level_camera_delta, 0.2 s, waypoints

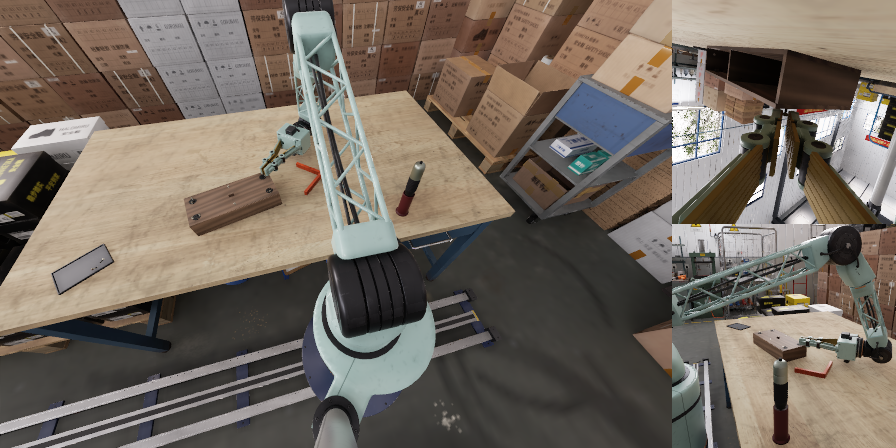R -265 584 664, -43 1 -90, 90 5 -43, 6. Base. Camera 668, 0 82 57, 100 0 0

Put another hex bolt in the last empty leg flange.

R500501501500500500499 B500500500
